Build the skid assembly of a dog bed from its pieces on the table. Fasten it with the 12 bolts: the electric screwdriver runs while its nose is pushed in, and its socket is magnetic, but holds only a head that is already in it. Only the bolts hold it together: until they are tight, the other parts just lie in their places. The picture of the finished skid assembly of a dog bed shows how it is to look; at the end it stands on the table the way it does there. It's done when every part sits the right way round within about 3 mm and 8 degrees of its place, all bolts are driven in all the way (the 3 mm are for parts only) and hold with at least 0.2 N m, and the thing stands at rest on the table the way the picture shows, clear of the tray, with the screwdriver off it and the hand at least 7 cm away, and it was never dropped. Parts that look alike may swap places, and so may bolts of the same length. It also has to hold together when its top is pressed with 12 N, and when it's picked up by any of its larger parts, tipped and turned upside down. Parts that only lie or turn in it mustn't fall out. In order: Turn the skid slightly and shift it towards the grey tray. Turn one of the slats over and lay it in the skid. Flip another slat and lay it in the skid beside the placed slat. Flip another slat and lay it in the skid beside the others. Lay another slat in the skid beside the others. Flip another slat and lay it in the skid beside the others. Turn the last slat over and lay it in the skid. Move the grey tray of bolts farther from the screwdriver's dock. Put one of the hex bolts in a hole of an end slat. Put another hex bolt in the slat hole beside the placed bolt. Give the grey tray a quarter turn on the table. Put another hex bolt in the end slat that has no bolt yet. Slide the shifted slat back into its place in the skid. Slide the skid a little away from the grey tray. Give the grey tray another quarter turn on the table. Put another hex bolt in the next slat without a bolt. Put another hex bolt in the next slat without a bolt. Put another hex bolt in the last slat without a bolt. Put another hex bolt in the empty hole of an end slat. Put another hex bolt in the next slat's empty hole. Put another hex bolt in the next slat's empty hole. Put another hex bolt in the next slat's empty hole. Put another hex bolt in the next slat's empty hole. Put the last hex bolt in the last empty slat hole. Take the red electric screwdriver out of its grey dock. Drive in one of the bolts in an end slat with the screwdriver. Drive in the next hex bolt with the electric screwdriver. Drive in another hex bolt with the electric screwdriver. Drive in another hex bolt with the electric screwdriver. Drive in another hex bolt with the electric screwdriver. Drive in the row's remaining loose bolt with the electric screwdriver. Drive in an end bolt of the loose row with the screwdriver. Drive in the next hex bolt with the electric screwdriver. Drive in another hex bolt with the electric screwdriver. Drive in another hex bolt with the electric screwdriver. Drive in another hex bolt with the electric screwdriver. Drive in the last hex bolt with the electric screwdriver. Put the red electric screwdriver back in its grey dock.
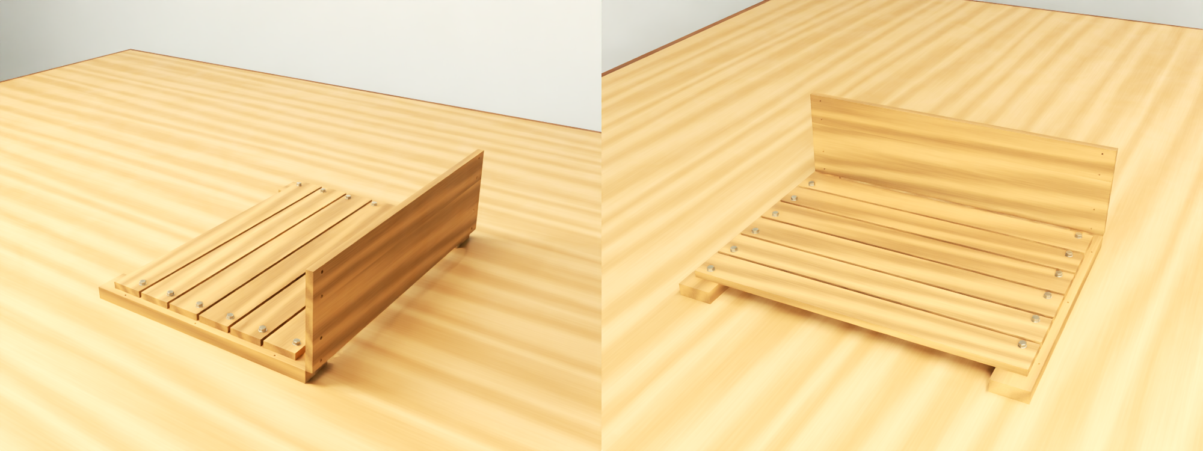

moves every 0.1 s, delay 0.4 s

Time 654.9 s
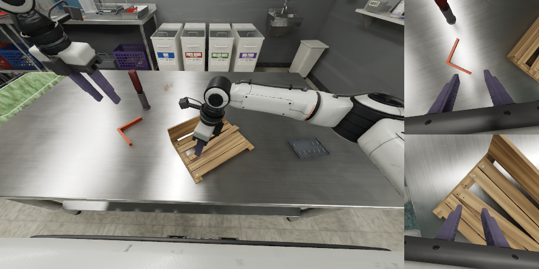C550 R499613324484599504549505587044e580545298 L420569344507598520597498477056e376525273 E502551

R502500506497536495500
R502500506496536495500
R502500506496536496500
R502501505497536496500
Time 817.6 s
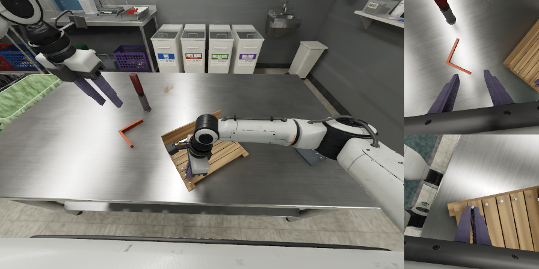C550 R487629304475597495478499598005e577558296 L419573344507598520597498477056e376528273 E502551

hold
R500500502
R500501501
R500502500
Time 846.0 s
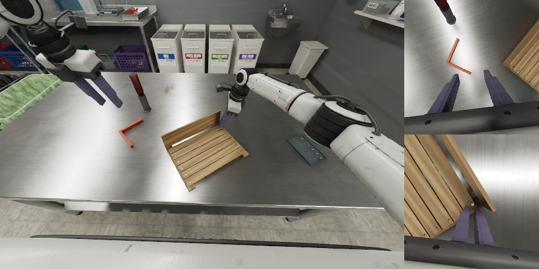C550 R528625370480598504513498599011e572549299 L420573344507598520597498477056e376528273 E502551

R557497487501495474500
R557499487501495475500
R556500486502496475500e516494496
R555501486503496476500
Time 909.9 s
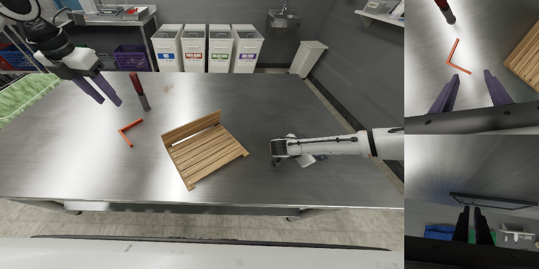C550 R631625331588542521476500597011e611544282 L420572344507598520597498477056e376526273 E502551

hold
hold
R500501500500500500489
hold
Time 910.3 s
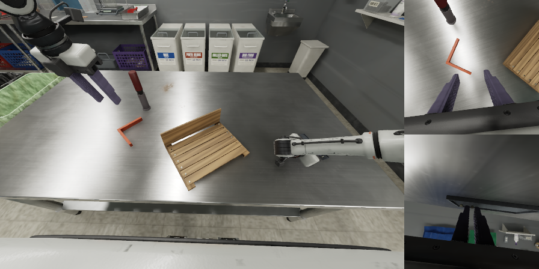C550 R633626331588542521476500597011e612545281 L419570344507598520597498477056e376525273 E502551

hold
hold
hold
hold
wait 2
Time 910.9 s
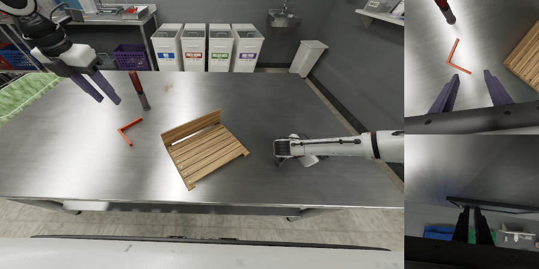C550 R633626331588542522476500597006e611545281 L420570344507598520597498477056e376525273 E502551

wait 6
R499500500
R499496500500500501500
R495490501499500504500
R487483502498500508500
R476480504497501513500
R464482505496501518500
R456485506495501522500
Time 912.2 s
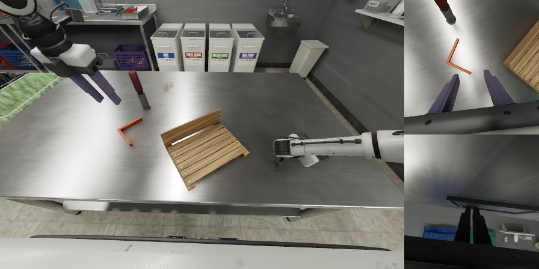C550 R632625331588543522476500597006e613543280 L419570344507598520597498477056e376525273 E502551

R451488507494500523500
R447491508494500524500
R445493508494500523500
R445495508495500523500
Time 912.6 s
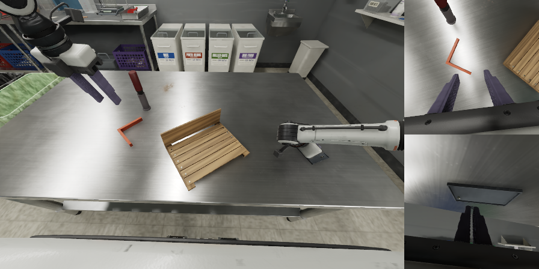C550 R619617333575563518476500597006e616536278 L420570344507598520597498477056e376525273 E502551

R446496507495501523500e494496506
R445497506495501523500
R444498507495500523500
R444500507495500524500
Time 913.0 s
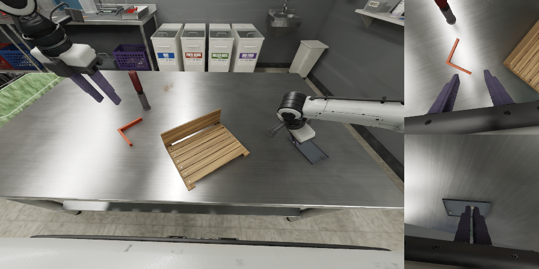C550 R596614336548587511477500597006e614533280 L420570344507598520597498477056e376525273 E502551

R444500508495500524500
R446502507495500523500e489509508
R451505506496500520500 Le500501500
R461508505497500516500
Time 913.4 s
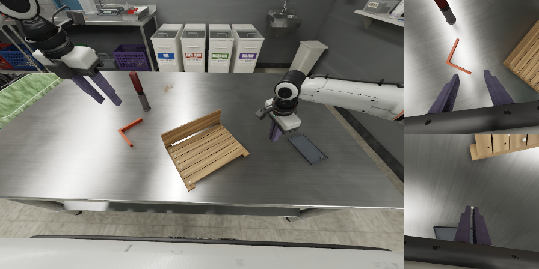C550 R571614339515599504478500597006e610535283 L420572344507598520597498477056e376526273 E502551

R474509503498500511500
R485505503499501507500
R494503501
hold
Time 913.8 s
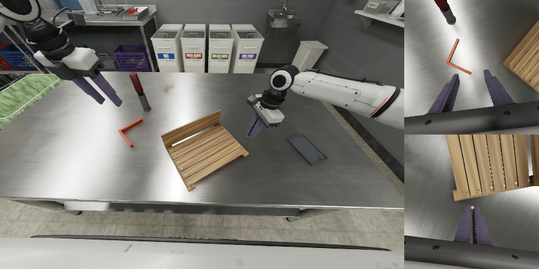C550 R548616342483598496478500597006e605541287 L419572344507598520597498477056e376526273 E502551

hold
hold
hold
hold
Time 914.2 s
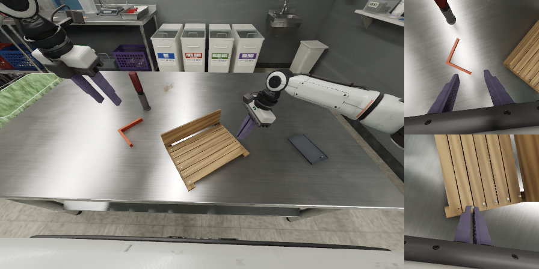C550 R542618343474596495478500598006e604543287 L419571344507598520597498477056e376526273 E502551

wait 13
R500501500e500497500
R500507500
R500513499
R500516499
R500515500
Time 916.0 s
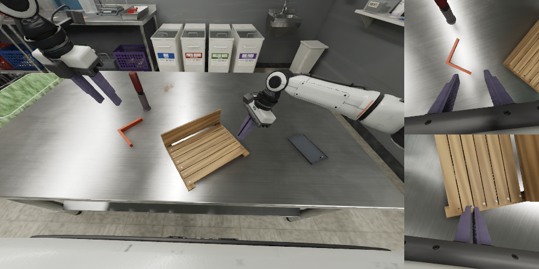C550 R543618343474597495478500598006e604543287 L420571344507598520597498477056e376526273 E502551

R500512500
R500508500
R500504501
hold
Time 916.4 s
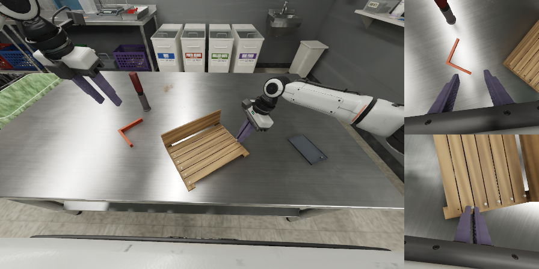C550 R543625343474597495478500598006e603546287 L420572344507598520597498477056e376526273 E502551

hold
R499500500
R499500499
R499500498
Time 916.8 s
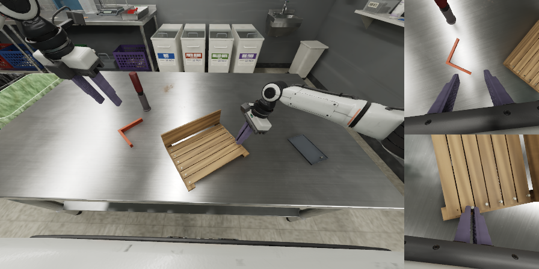C550 R543627343474596495478500598006e603547287 L420572344507598520597498477056e376526273 E502551

R500501498
R501501498
R502501499500499500500
R502500500
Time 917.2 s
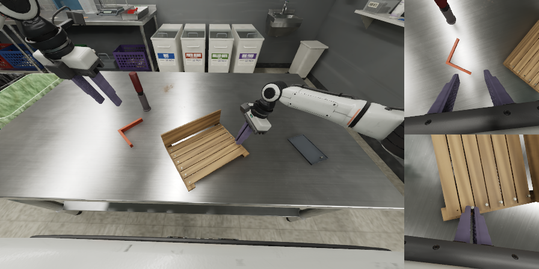C550 R542627343475597495478499598006e603547287 L419572344507598520597498477056e376526273 E502551

R502500501
R501500502
hold
R500500502
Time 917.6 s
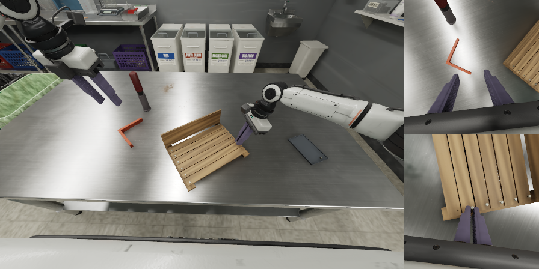C550 R543627343474597495478499597006e604547287 L420572344507598520597498477056e376526273 E502551

R500501501
R500502500
hold
hold
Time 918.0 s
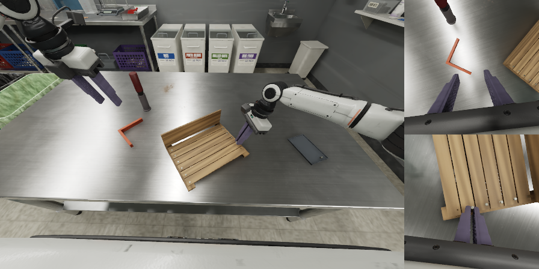C550 R543627343474596495477499597006e603547287 L420572344507598520597498477056e376526273 E502551

hold
hold
hold
hold
